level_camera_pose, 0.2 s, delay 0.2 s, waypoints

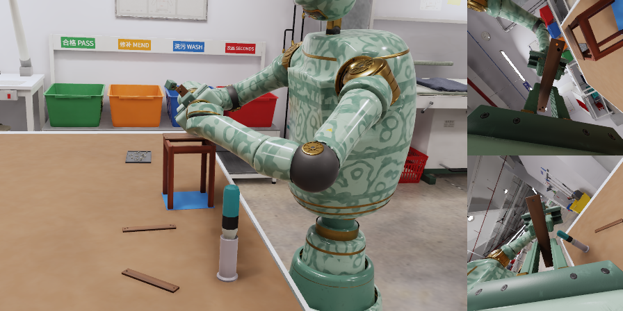R -72 266 1309, 19 0 -98, -69 71 -14, 22. L -91 242 1283, -20 0 98, -69 71 -14, 22. Base. Camera 588, 1 28 96, 100 -5 0
R482566577519500402431571486022 L477560571480500598431571486022 B500500500

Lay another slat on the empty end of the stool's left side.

R482566577520500402431571486016 L477561571480500598431571486036 B500501500
